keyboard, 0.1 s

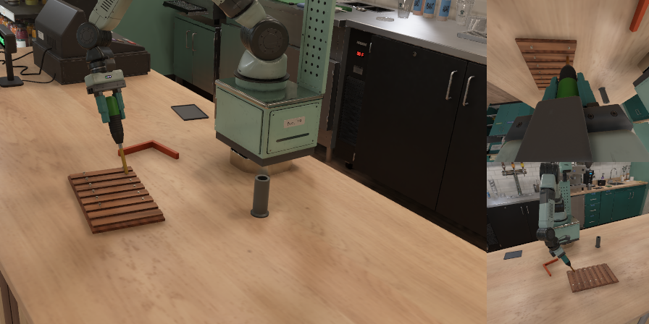R -325 567 1508, 26 91 -31, 77 0 64, 36. Camera 736, 2 41 91, 100 -6 0

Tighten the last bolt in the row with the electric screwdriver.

> a2 r3 w2 x10
